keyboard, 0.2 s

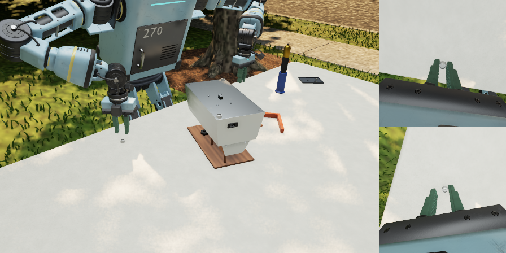R -239 575 955, 0 100 1, 100 0 -9, 26. L 258 548 1393, -1 100 0, -75 -1 -66, 16. Base. Camera 620, 1 51 86, 100 -1 0

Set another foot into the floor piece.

L> a21 r27 s30 x3
